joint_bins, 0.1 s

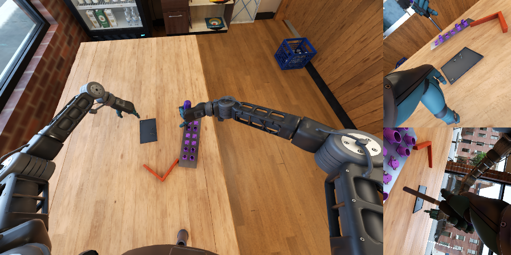R joints 81 26 -107 83 0 32 3, 549 104 173, 53 75 -40, -78 61 10, 0, tips 66 95 79, 21 30 72, 5 27 65, -12 29 63. L joints 43 54 -46 70 94 -76 -78, 545 407 45, -2 14 -99, -17 97 14, 54, tips 15 1 124, 15 -94 126, 7 -43 75, -10 -40 66. Torso joints 328. Base. Head 7 66. Camera 219 7 709, 41 5 -91, 12 -99 0

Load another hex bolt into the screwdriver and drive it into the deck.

127 133 131 139 124 120 120 0 128 128 128 128 128 128 128 128 128 128 128 128 128 128 128 128 128 128 128 145 128 128 128 128 128 128 128 128 128 128 128 128 128 128 128 128 128 128
